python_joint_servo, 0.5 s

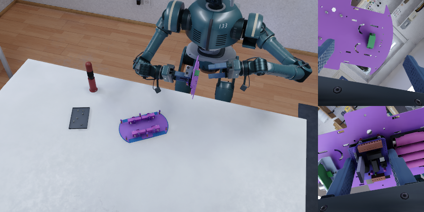R joints 39 22 -18 102 110 -70 73, 459 -31 323, -3 100 -1, -51 -2 -86, 53. L joints 70 54 -50 112 -59 40 -92, 474 68 401, 27 -95 -15, 49 0 87, 110. Torso joints 343. Base. Camera 1578 162 1378, -64 -19 -74, -29 96 0
right.servo_j([0.680, 0.392, -0.322, 1.775, 1.926, -1.223, 1.281])
right.gripper.move(0.053)
left.servo_j([1.219, 0.942, -0.874, 1.948, -1.034, 0.702, -1.602])
left.gripper.move(0.110)
torso.move(0.343)
base.move(0.000, 0.000, 0.000)

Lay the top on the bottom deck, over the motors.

right.servo_j([0.703, 0.471, -0.271, 1.706, 2.002, -1.361, 1.202])
right.gripper.move(0.043)
left.servo_j([1.218, 0.942, -0.874, 1.948, -1.032, 0.702, -1.603])
